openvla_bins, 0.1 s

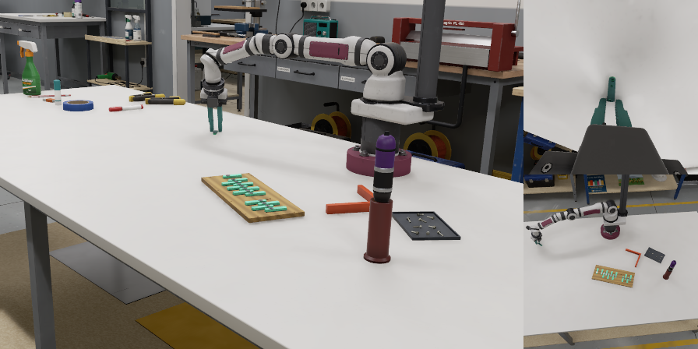R -150 -154 2121, 1 81 59, -100 -4 7, 16. Camera 1213, 2 -96 -27

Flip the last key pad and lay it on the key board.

128 128 128 128 128 128 30
